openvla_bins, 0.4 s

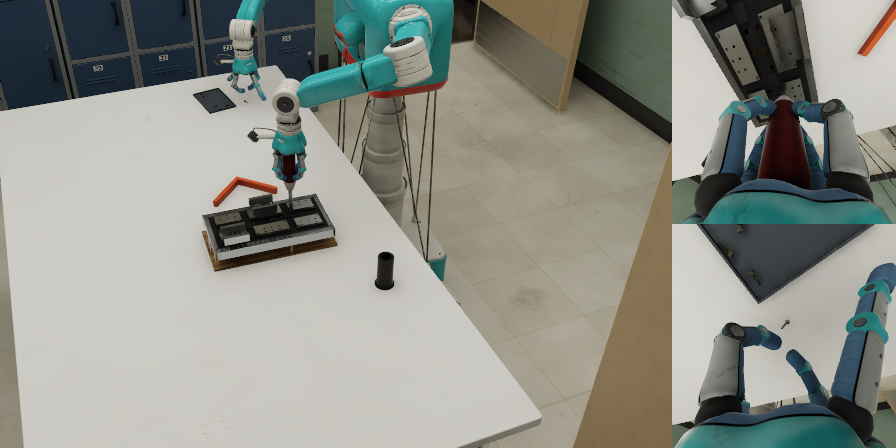R -299 -445 2521, -1 79 61, 73 -41 54, 12, tips 0 -13 111, 94 0 111, 0 13 111, -93 0 112. L -116 -127 1889, -2 79 62, -72 -44 54, 26, tips 0 20 122, 20 0 122, 0 -20 122, -19 0 122. Base. Camera 1233, 1 -79 -61

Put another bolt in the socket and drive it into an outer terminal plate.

128 147 143 128 104 109 25 128 128 128 128 128 128 128 128 128 128 128 128 128 128 128 128 128 128 23 128 128 128 128 128 128 128 128 128 128 128 128 128 128 128
